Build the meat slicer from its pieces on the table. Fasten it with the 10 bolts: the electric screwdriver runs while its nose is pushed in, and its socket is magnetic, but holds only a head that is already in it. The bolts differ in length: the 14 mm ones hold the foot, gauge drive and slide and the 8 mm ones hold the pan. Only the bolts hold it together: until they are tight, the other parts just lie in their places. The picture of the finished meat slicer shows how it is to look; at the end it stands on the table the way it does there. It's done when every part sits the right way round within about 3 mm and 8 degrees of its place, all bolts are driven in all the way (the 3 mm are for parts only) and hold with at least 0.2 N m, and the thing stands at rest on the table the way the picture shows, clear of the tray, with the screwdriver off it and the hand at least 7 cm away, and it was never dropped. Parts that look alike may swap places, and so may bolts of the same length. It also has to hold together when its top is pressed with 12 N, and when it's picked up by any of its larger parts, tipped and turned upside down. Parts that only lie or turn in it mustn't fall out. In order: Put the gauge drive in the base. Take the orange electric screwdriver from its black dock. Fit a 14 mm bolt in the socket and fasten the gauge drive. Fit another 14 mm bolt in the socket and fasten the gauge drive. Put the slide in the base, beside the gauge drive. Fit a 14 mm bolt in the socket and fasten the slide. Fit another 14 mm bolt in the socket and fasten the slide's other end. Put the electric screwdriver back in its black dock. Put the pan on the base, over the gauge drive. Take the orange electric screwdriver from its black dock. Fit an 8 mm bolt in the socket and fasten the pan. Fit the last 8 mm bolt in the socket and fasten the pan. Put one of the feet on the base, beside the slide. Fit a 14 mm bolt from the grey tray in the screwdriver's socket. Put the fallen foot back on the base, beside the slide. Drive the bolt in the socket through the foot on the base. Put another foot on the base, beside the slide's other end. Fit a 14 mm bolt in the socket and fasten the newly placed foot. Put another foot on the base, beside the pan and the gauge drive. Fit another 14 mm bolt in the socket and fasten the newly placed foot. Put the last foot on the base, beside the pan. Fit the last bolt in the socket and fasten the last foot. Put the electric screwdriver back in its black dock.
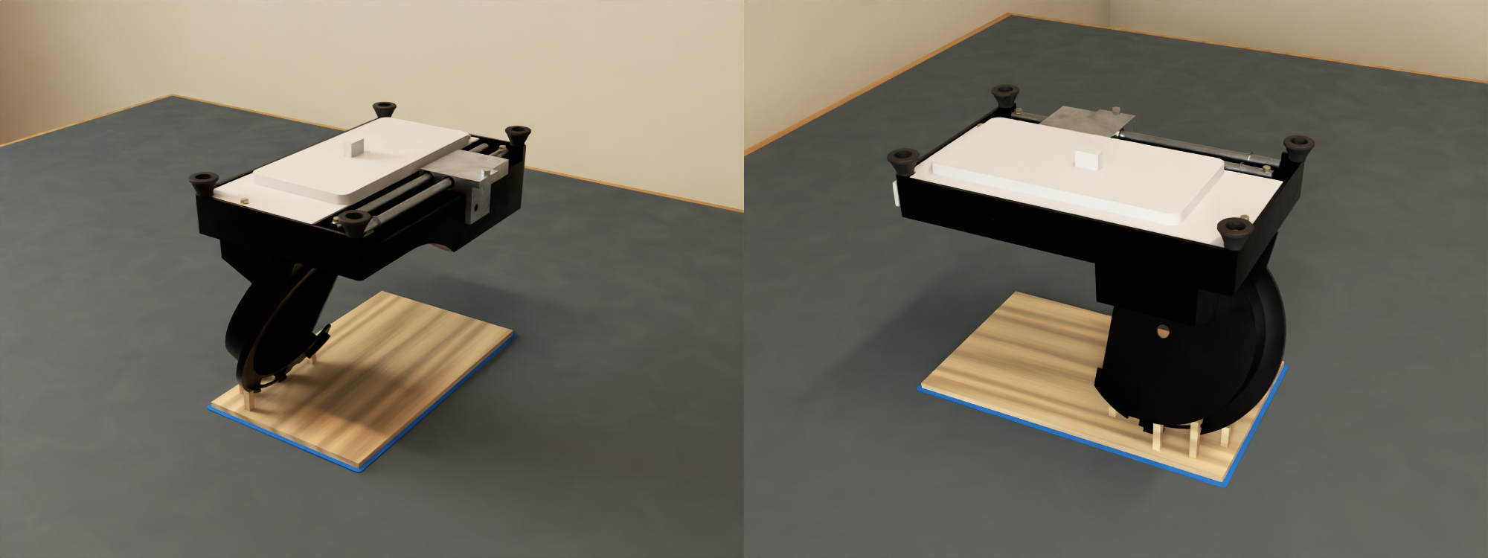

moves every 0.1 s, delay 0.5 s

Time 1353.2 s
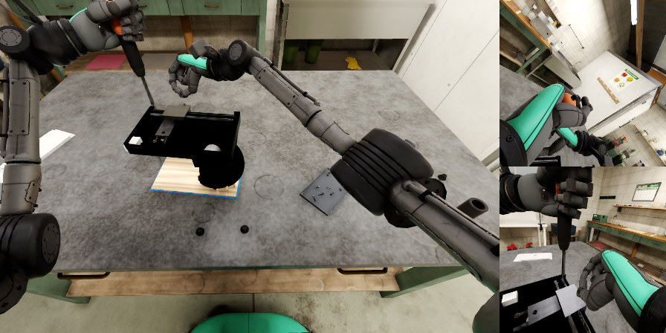C550 R452574374438578491445465576000t517541606i519552608m507544565r490542558l479541552e545558293 L452530370600492496497506400000t536435602i520464571m505465570r491469565l478468560e414577274

hold
Lr500490490l500489489
L499500500499500500500i501493485
hold
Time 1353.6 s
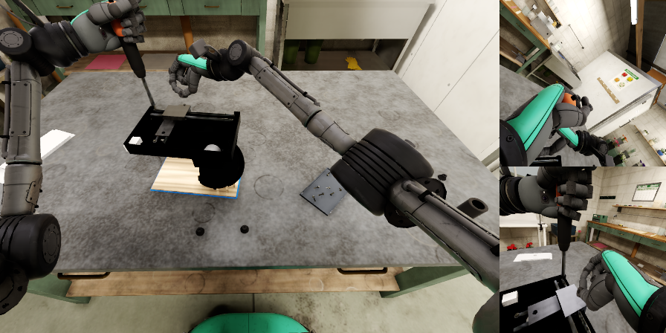C550 R452574374438578491445465576000t517541606i519552608m507544565r490542558l479541552e545558293 L452530370600493496497506400000t536435602i520464571m505465570r491469565l478468560e414577274

hold
hold
Ll500490488
L500499500t497495496
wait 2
L500500499
hold
Li502493485
L500499500
Lt498496498
hold
L500500499l499490488
hold
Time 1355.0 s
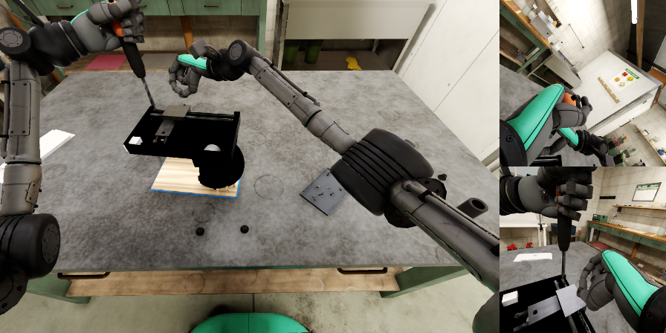C550 R452574374438578491445465576000t517541606i519552608m507544565r490542558l479541552e545558293 L452530370600493496497506400000t536435601i520464571m505465570r491469565l478468560e414577274

hold
hold
Le513504504
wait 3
Li502493484
hold
hold
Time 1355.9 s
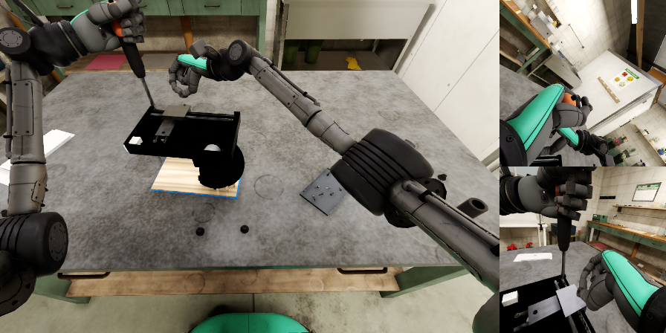C550 R452574374438578491445465576000t517541606i519552608m507544565r490542558l479541552e545558293 L452530370600493496497506400000t536435601i520464571m505465570r491469565l478468560e416578274

Lt498495498
hold
hold
hold
hold
Ll500490488
hold
hold
hold
Lt498494496
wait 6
Li502493485
L500499500
L500497500
L500496499
L501495499
hold
hold
hold
hold
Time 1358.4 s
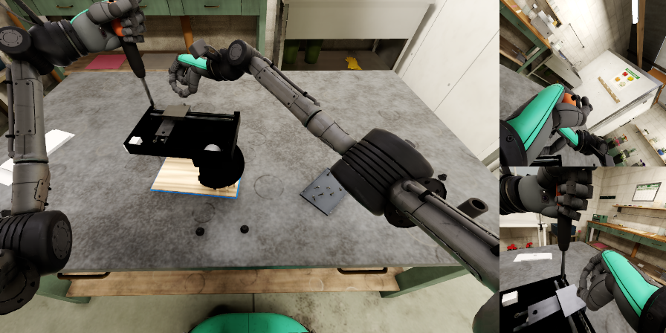C551 R452574374438578491445465576000t517541606i519552608m507544565r490542558l479541552e545558293 L452530370600493496497505400000t536435602i520464571m505465570r491469565l478468560e417578275

hold
hold
hold
hold
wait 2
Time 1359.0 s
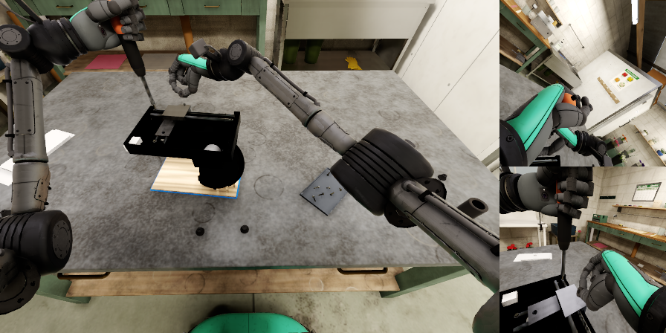C550 R452574374438578491445465576000t517541606i519552608m507544565r490542558l479541552e545558293 L452529370600492496497505400000t536435602i520464571m505465570r491469565l478468560e417578275

hold
hold
hold
Lm501490486
hold
Ll500490489
hold
Lt497495497
hold
Lm500490486
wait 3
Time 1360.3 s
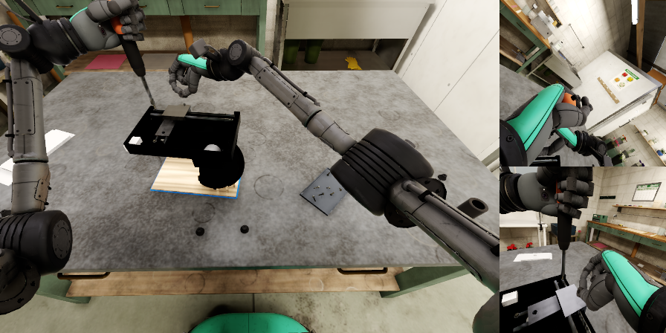C550 R452574374438578491445465576000t517541606i519552608m507544565r490542558l479541552e545558293 L452529370600492496497505400000t536435602i520464571m506465570r491469565l478468560e417578275

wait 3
L500499499
L499500500
L499501500
L500501499
hold
L501500499t498495498m500490485
L500501499
L500501499
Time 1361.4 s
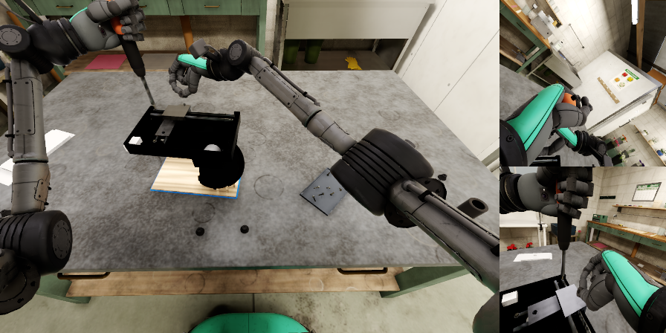C550 R452574374438578491445465576000t517541606i519552608m507544565r490542558l479541552e545558293 L452530370600492496497505400000t536435602i520464571m506465570r491469565l478468560e417578275

L500500500
L501500500
L501501499t498495496
hold
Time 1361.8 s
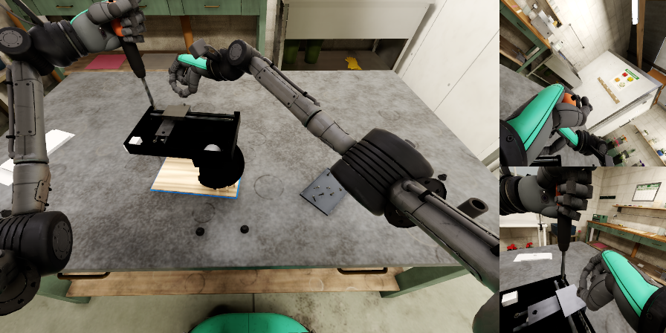C550 R452574374438578491445465576000t517541606i519552608m507544565r490542558l479541552e545558293 L452530370600492496497505400000t536435602i520464571m506465570r491469565l478468560e418578275

L500500499
L500500499t498495497
L500501499r499490490
L500501499
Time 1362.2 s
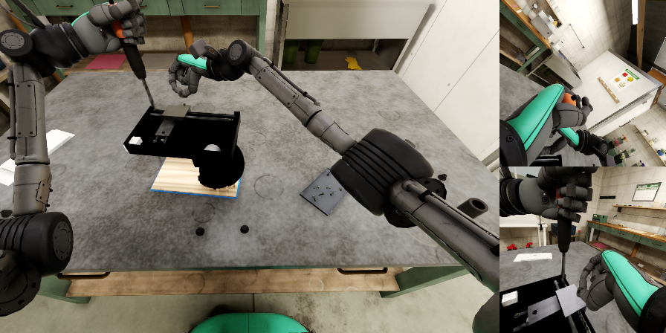C550 R452574374438578491445465576000t517541606i519552608m507544565r490542558l479541552e545558293 L452531370600492496497505400000t536435603i520464571m506465570r491469565l478468560e418579274

hold
L501501500
hold
hold
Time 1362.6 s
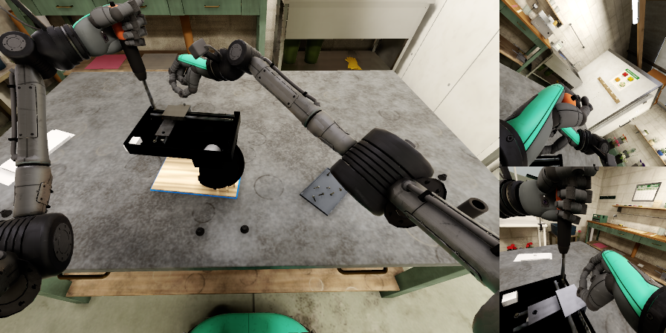C550 R452574374438578491445465576000t517541606i519552608m507544565r490542558l479541552e545558293 L452532370600492496497505400000t536435601i520464571m506465570r491469565l478468560e418579274

Lt498495498
hold
L499500500m499490485
hold
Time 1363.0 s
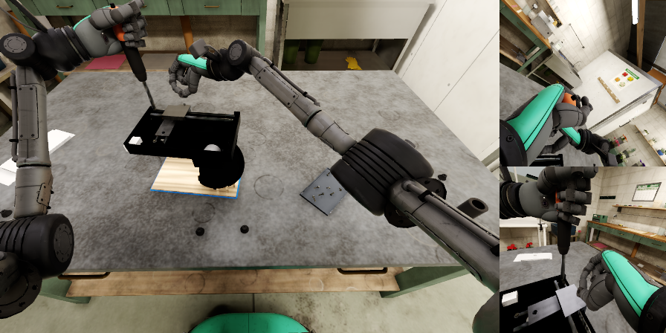C550 R452574374438578491445465576000t517541606i519552608m507544565r490542558l479541552e545558293 L452532370600492496497506400000t536435601i520464571m506465570r490469565l478468560e418579274

Lt497495497r500490490
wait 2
Lm500490485r501490490
hold
Ll499490489
Le506502502
hold
L500500500
hold
Lt498495497m501490485
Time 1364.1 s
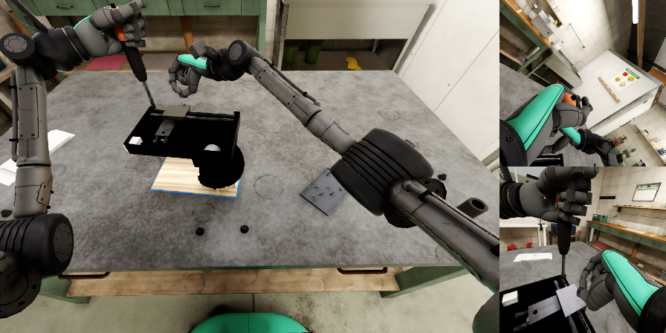C550 R452574374438578491445465576000t517541606i519552608m507544565r490542558l479541552e545558293 L452532370600493496497505400000t536435602i520464571m505465570r492469565l478468560e418579274

Lr499490490l500490488
hold
hold
hold
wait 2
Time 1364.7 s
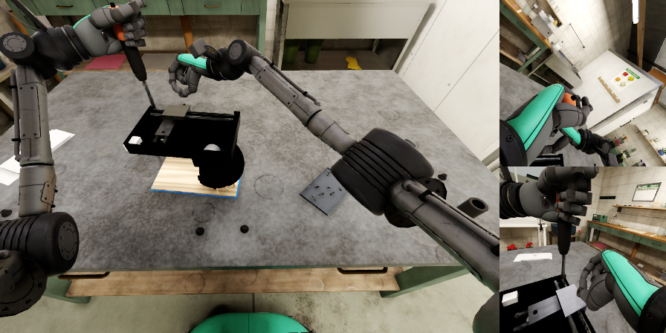C551 R452574374438578491445465576000t517541606i519552608m507544565r490542558l479541552e545558293 L452532370600493496497506400000t536435602i520464571m506465570r491469565l478468560e419579275

hold
Lt497494496
hold
Lm500490486
hold
Lt498495497
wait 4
Lr499490490
hold
L500502500m499490485
L500503500t498495498
L500503500
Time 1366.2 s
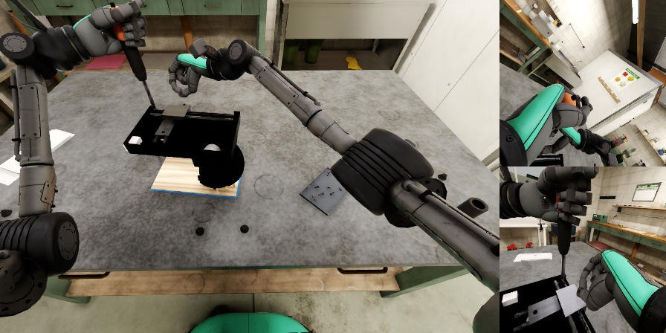C551 R452574374438578491445465576000t517541606i519552608m507544565r490542558l479541552e545558293 L452532370600493496497506400000t536434601i520464571m506465570r491469565l478468560e419579275

L500504500
hold
L499503500m500490485
L499504500
hold
L499504501
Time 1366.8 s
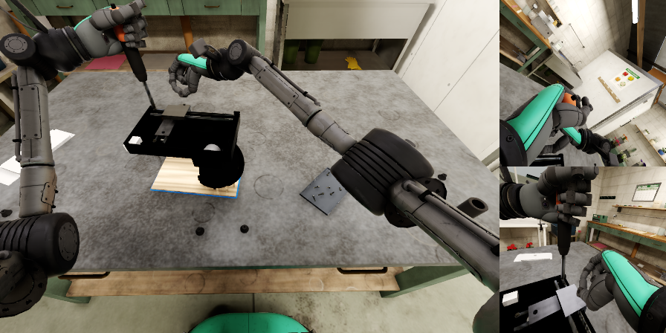C550 R452574374438578491445465576000t517541606i519552608m507544565r490542558l479541552e545558293 L452533370600493496497506400000t537435602i520464571m505465570r490469565l478468560e419580275

hold
L499504501t497494496r500490490
hold
L499504501
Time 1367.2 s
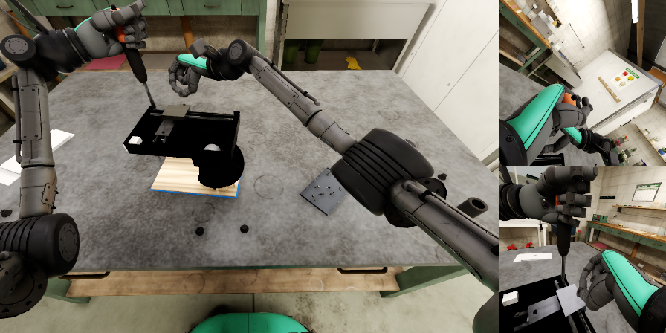C550 R452574374438578491445465576000t517541606i519552608m507544565r490542558l479541552e545558293 L452533370600493496497506400000t537435602i520464571m505465570r490469565l478468560e419580275

L499505501r501490490
Lm501490485
hold
hold
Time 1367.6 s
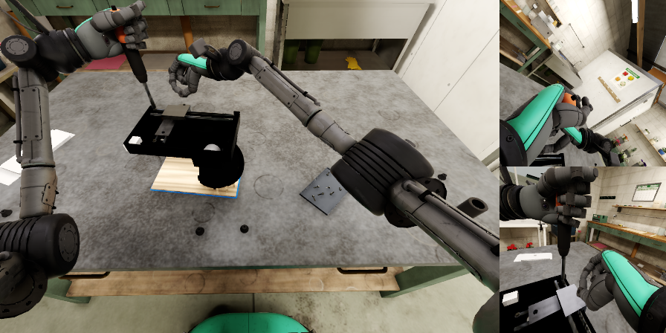C550 R452574374438578491445465576000t517541606i519552608m507544565r490542558l479541552e545558293 L452533370600493496497506400000t536435602i520464571m505465570r490469565l478468560e419580275

hold
L499505501
hold
Lr499490490
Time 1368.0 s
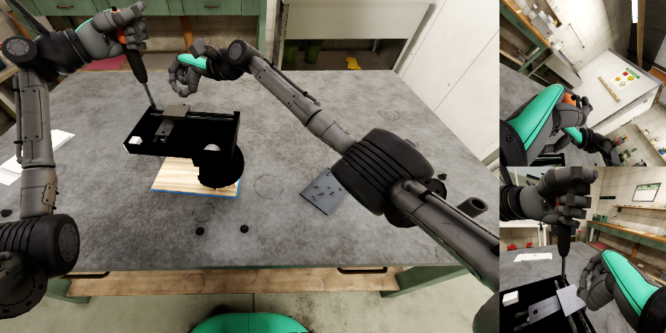C550 R452574374438578491445465576000t517541606i519552608m507544565r490542558l479541552e545558293 L452534370600493496497506400000t536435602i520464571m506465570r492469565l478468560e419580275

Lm500490485
L499505501
hold
Lt498495497
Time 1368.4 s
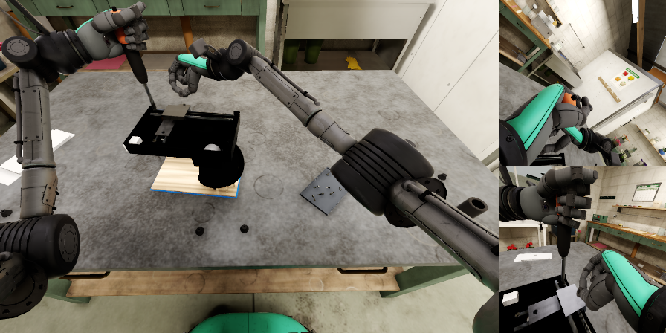C550 R452574374438578491445465576000t517541606i519552608m507544565r490542558l479541552e545558293 L452534370600493496497506400000t536435602i520464571m506465570r492469565l478468560e419580274

hold
hold
L499505501m499490485
hold
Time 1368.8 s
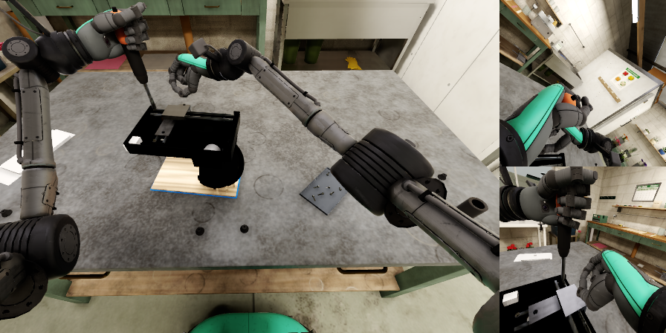C550 R452574374438578491445465576000t517541606i519552608m507544565r490542558l479541552e545558293 L452534370600493496497506400000t536435602i520464571m506465570r491469565l478468560e419580274

Lr499490490
hold
hold
L499505501
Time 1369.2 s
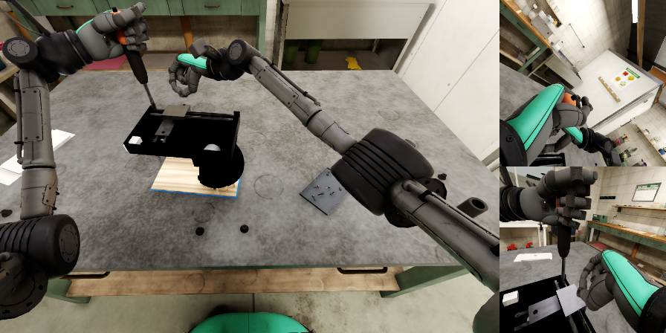C550 R452574374438578491445465576000t517541606i519552608m507544565r490542558l479541552e545558293 L452534370600493496497506400000t536435602i520464571m506465570r491469565l478468560e419580274

Li502492485
L499505501
Lm500490486
hold
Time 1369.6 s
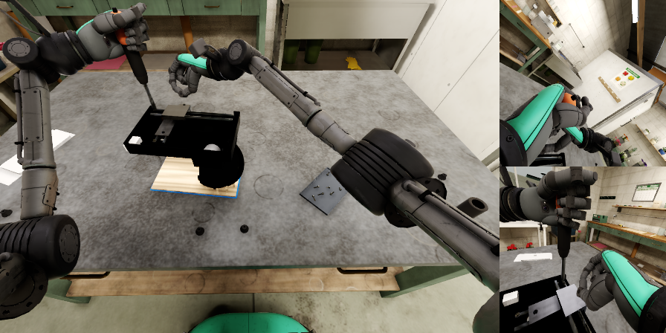C550 R452574374438578491445465576000t517541606i519552608m507544565r490542558l479541552e545558293 L452534370600493496497506400000t536435602i520464571m505465570r490469565l478468560e419580274

L499505501
hold
L499505501
hold
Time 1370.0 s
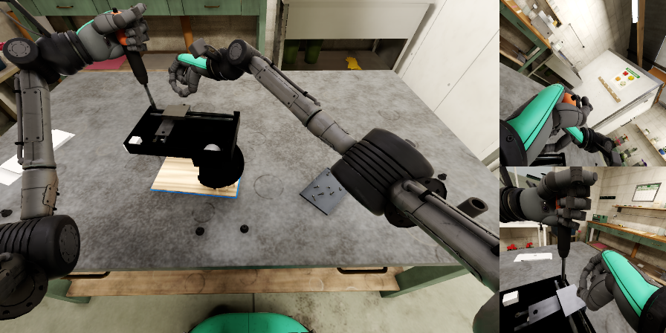C550 R452574374438578491445465576000t517541606i519552608m507544565r490542558l479541552e545558293 L452534370600493496497506400000t536435602i520464571m505465570r490469565l478468560e419580274

hold
L499505501r500490490
hold
Lm501490485
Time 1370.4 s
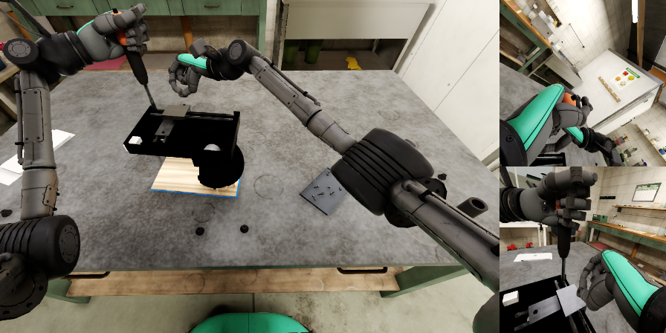C550 R452574374438578491445465576000t517541606i519552608m507544565r490542558l479541552e545558293 L452534370600494496497506400000t536435602i520464571m505465570r490469565l478468560e419580274

L499505501
Lr501490490
hold
hold
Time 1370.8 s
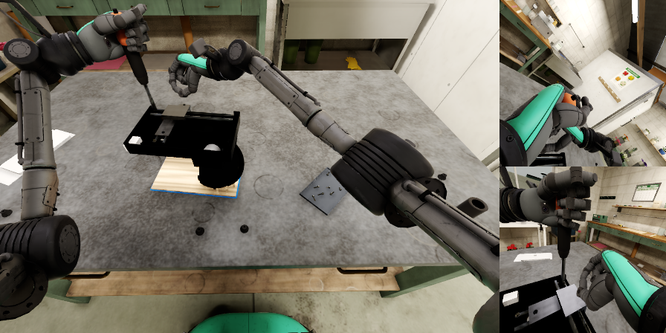C550 R452574374438578491445465576000t517541606i519552608m507544565r490542558l479541552e545558293 L452535370600494496497506400000t536435602i520464571m505465570r490469565l478468560e419580274

L499505501t497495497m500491485
Le507502501
hold
hold
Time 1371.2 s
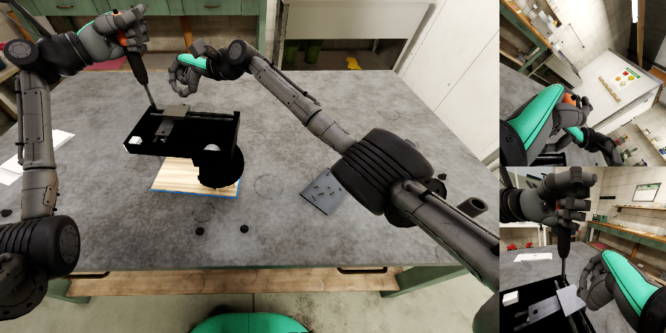C550 R452574374438578491445465576000t517541606i519552608m507544565r490542558l479541552e545558293 L452535370600494496497506400000t536435602i520464571m506465570r491469565l478468560e419580274

Lr499490489
Li501492485
Lm499490485
hold
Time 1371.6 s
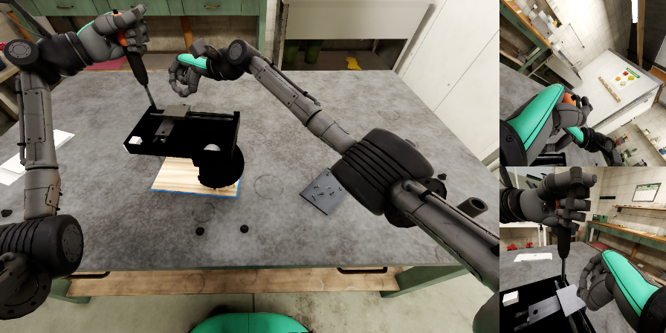C550 R452574374438578491445465576000t517541606i519552608m507544565r490542558l479541552e545558293 L452535370600494496497506400000t536435602i520464571m506465570r492469565l478468560e420581275

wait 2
Lr499490490
L498503501
L498500501
L498495502t498496498
L498490501m500490486
R500500500 L499482500
L500475499i502493485
L501480498
L501488498
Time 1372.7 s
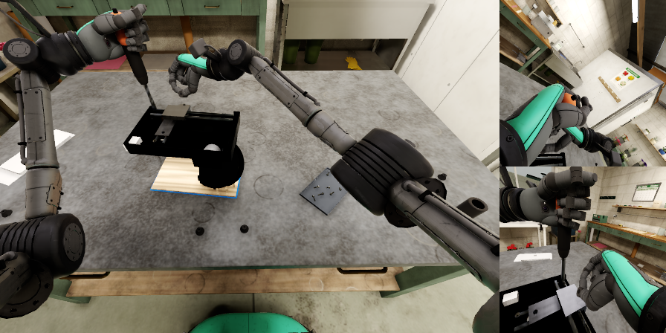C550 R452574374438578491445465576000t517541606i519552608m507544565r490542558l479541552e545558293 L452534370600493496497506400000t536435602i519464571m505465570r490469564l478468560e421580275

L500495499m501490485
L500498500
hold
hold
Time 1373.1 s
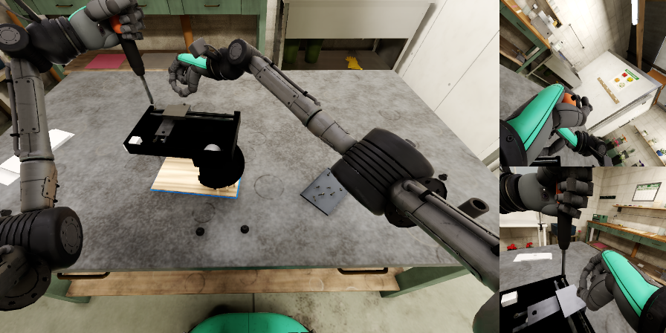C551 R452574373438578491445465576000t517541606i519552608m507544565r490542558l479541552e545558293 L452528370600492496497505400000t536435602i519464571m505465570r490469564l478468560e421578276

hold
Lr501489490
hold
hold
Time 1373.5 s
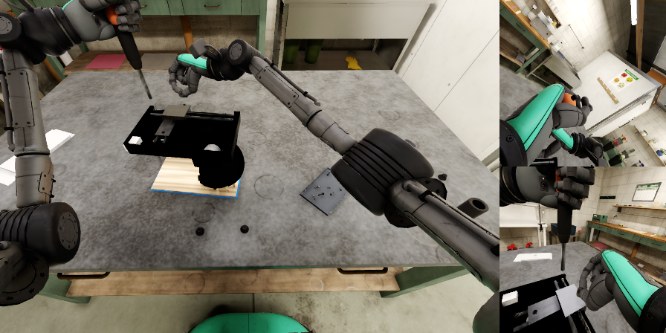C551 R452574374438578491445465576000t517541606i519552608m507544565r490542558l479541552e545558293 L452525370600492496497505400000t536435602i520464571m506465570r490469564l478468560e420577277

hold
Lt498495497
Lm500490485
Li502493485
Lr499490490
hold
hold
hold
hold
hold
hold
hold
hold
Lr499490490
hold
hold
hold
hold
hold
Lm499490486
hold
hold
hold
hold
Lm500490486
hold
hold
hold
Lm501490485r500489490
hold
hold
hold
hold
hold
hold
Lr501489490
hold
hold
Lm500490486
hold
hold
Lr499490490
hold
hold
hold
hold
Li503493485
hold
hold
Lr499490490
Li502493485
hold
Lt498494497m499491485
hold
hold
hold
hold
Lm500490485
hold
hold
hold
hold
hold
Li501493485m501490486
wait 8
Li502493485m500490485
Lt497495496
Lr500489490
hold
hold
hold
hold
Lt497495498
hold
hold
Lt498495498
hold
hold
hold
hold
Lm499490486
hold
Lt497495496
hold
Lm500490486
Lt498495497
hold
hold
hold
Lm501490486
hold
hold
Lr499490490
hold
Lt498495498
hold
hold
hold
hold
Lr500490490
hold
Lm500490486
hold
Lr501490490
Lt498494496
hold
hold
hold
hold
hold
Lr499490490
hold
hold
hold
hold
hold
Lm499490485
hold
hold
hold
hold
Lm500490486
hold
hold
R501499499 L501498498
R507500496500500499500 L504495494501501502500m501490485r499490490
R515502493500500498500 L508490488503503503500
R527504488500501496500 L514483479505505504500
R536504482501501495500 L519478471507507505500
R542504479501501494500 L523479465507508505500
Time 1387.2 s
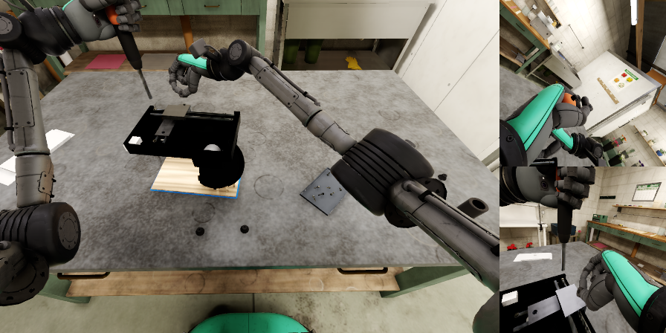C551 R452574373438578491445465576000t517541606i519552608m507544565r490542558l479541552e546558293 L452525370600492496497505400000t536435602i520464571m505465570r491469565l478468560e420577277

R544505478501500493500 L525484462508509506500
R545505478501500493500 L526490459508509506500t497495497
R546506479501500493500e545503486 L527495457508509506500
R547506479500500493500 L527497457508509506500
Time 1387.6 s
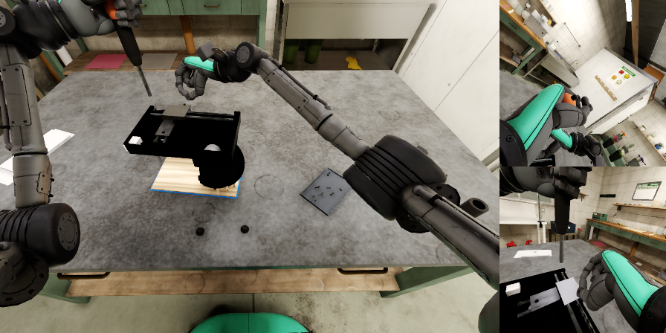C551 R459575371440580492445467576000t517541606i519552608m507544565r490542558l479541552e553562292 L455521365600495492493509401000t536435602i520464571m506465570r490469565l478468560e420577277

R548506479500500493500 L527497457508509506500
R547505479501500493500 L528496457508510505500
R546505479501500493500 L528497457509510505500m500490486
R546505480500501493500t501502499i501498498m500500502r500500502l500499501 L528497457509509506500
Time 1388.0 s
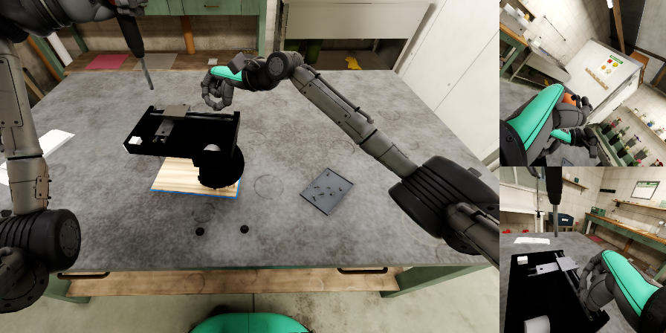C551 R477578362448585495443470576000t517541606i519552608m507544565r490542558l479541552e573567287 L465515348598504480480519404000t536435602i520464571m506465570r490469565l478468560e420579275

R546505480500501493500t500499500i500501499m499499505l500499502 L528498457508509506500r500490490
R545505480501500493500t500497500i499504499r500499507l500499504 L528498457508509506500
R544506480501500493500i499503500m500500506r500500504l500499503 L529498457508509506500
R543512483501501493500i500503500m500501504r500500503 L528499457508509506500r501489490
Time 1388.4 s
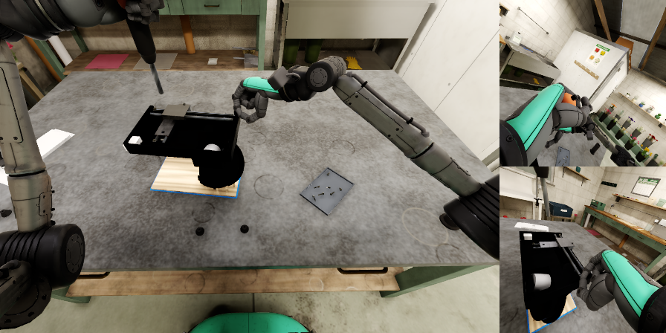C551 R498581353457590497441475577000t517541606i519552608m507544565r490542558l479541552e591567279 L477514329594514469466527410000t536435602i520464571m506465570r490469564l478468560e421583272

R540520486500501493500m500500502r500500502l500500502 L527500458509509506500e509500503
R537528490500500493500m500500502 L527499458509509506500
R534534493501500493500 L528498458508509506500
R532539495501501493500r500499501l500500502 L529499458508509506500
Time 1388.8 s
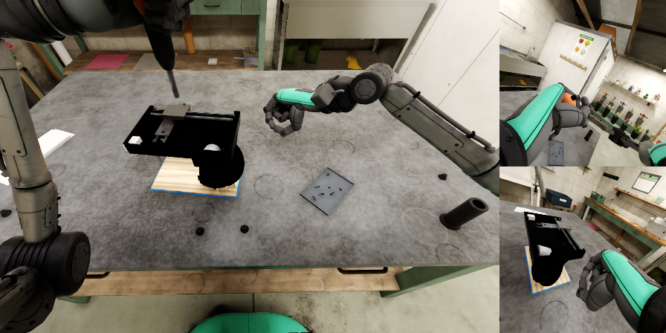C551 R518583344467594499440480577000t517540606i519554608m506543569r490541561l478540554e606565267 L489514310588526460453535419000t536435602i520464571m506465570r490469564l478468560e423585270

R531539495501501493500 L528499458508509505500
R531538494501501492500 L526501460509508505500
R530537493501501493500t500499500l501499501 L523506464509508506500t498495498m499490486r499490490e505491512
R529537494501501493500 L517518474508508506500l500490489
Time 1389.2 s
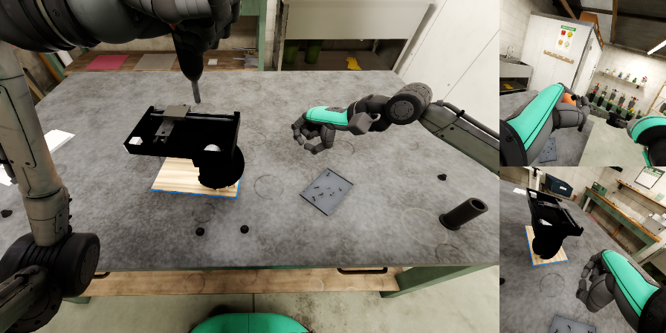C550 R535592338476597501439485578000t517538606i519557608m506544573r490541565l478540557e616560255 L501515291580538453440540431000t536435602i520464571m506465570r492469565l478468560e426586271

R526536495501501493500 L512530483508508505500
R519528496501501495500 L508541490509509505500t498495497
R513517498501500497500 L505546493509509506500
R507508499 L504548494508508506500
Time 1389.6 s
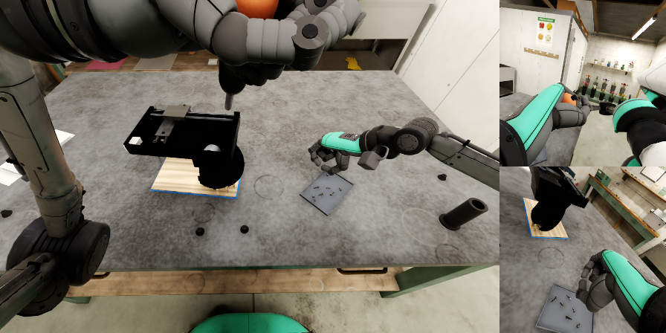C550 R549609335487599502439490578000t517538606i519557608m506544574r490540566l478540559e620558247 L512516273570549448429542444000t536435602i520464571m506465570r492469565l478468560e430582276

L504549493509508506500m500490486r499490490
L504549492509508506500
L504548492509508506500t498495496
L505547493509508506500
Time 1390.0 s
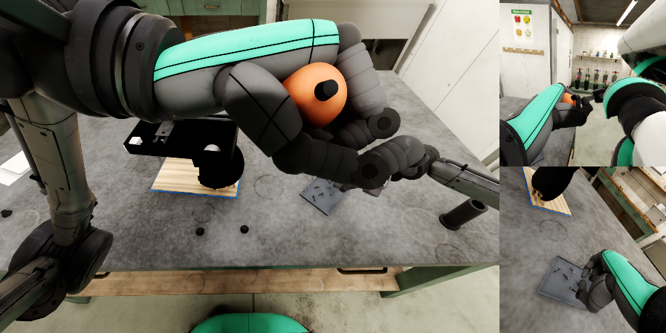C550 R561624333496600504439494579000t517537606i519557608m506544574r490540566l479539560e621558243 L518529264559560446419542459000t536435603i520464571m505465570r491469565l478468560e429585273

L505547493509509506500m501490486
L505547494509508506500
L506547495509508505500e497506488
Re501496502 L506547494509508505500
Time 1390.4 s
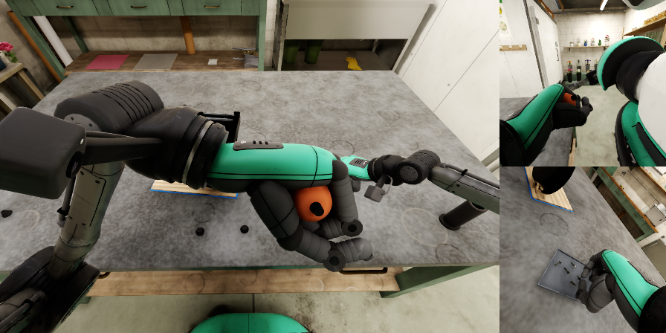C550 R562626333497600504439495579000t517537606i519557608m506544574r490540566l479539560e622558243 L520551261547570447412539474000t536435602i520464571m505465570r491469565l478468560e424591263

L506547493509508506500t498496498
L505548493509508506500
L505548494509508505500
L504546494509508505500
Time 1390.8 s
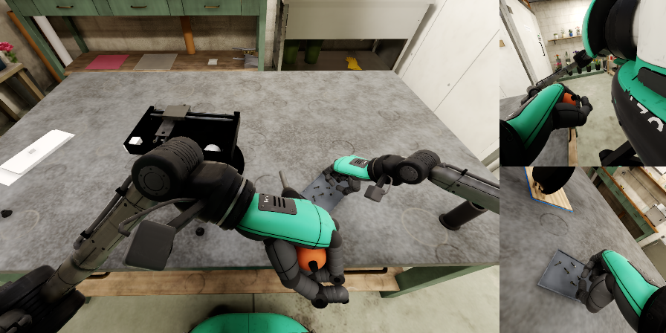C550 R562626333497600504439495579000t517537606i519557608m506544574r490540566l479539560e622558243 L521573258534580450406534490000t536434601i520464571m506465570r491469564l478468560e420594256

L503542494508507505500m500491486l499490489
L502532495506505503500
L500521497505504502500
L499509498
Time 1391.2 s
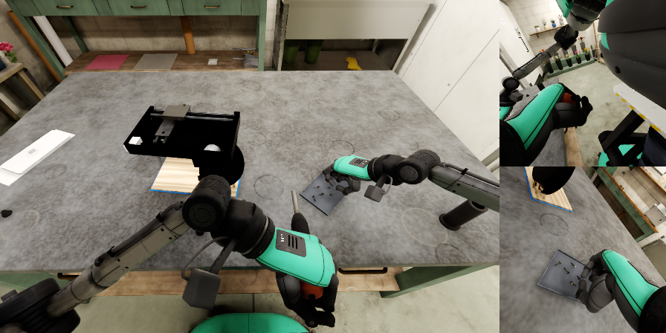C550 R562626333497600504439495579000t517537606i519557608m506544574r490540566l479539560e622557243 L523594255522587457404527506000t536434601i520464570m506465570r491469564l478468560e420596252

L500501500
L500499500
hold
L500499500502500499500
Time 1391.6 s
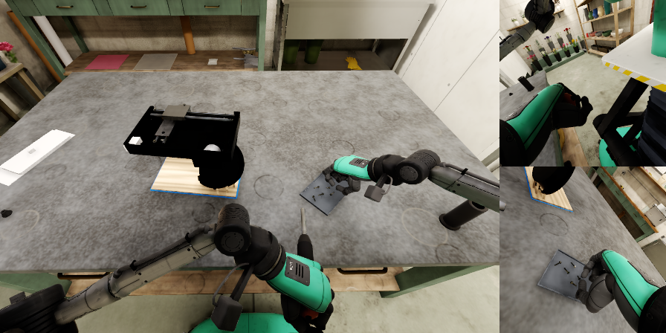C550 R562626333497600504439495579000t517537606i519557608m506544574r490540566l479539560e622557243 L525613253512592463404520518000t536434601i520464570m506465570r491469564l478468560e421597251

Ll500490489
Lt497496498
Lm499490486
hold
